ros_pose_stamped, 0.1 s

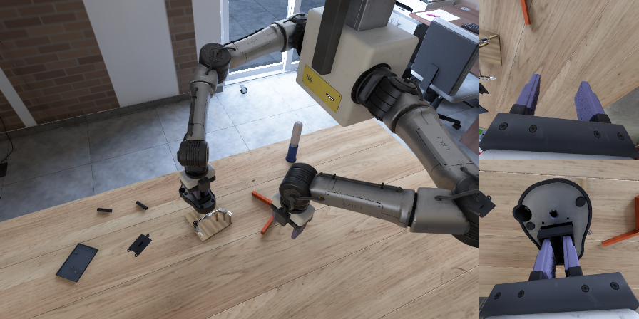R 571 104 948, 0 0 -100, -98 -21 0, 16. L 401 351 1019, 0 0 -100, -32 95 0, 55. Base. Camera 693 656 1701, -29 -61 -73, -91 41 2
right_pose: {position: {x: 0.5713, y: 0.1043, z: 0.9485}, orientation: {x: -0.778, y: 0.628, z: 0.001, w: 0.002}}
right_gripper: {position: 0.0156}
left_pose: {position: {x: 0.4011, y: 0.3508, z: 1.0186}, orientation: {x: -0.161, y: 0.987, z: -0.001, w: 0.001}}
left_gripper: {position: 0.0554}
base: {forward: 0.0000, left: 0.0000, turn_left: 0.000}

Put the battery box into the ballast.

right_pose: {position: {x: 0.5711, y: 0.1044, z: 0.9423}, orientation: {x: -0.778, y: 0.628, z: 0.000, w: 0.002}}
right_gripper: {position: 0.0000}
left_pose: {position: {x: 0.4008, y: 0.3506, z: 1.0189}, orientation: {x: -0.161, y: 0.987, z: -0.001, w: 0.001}}
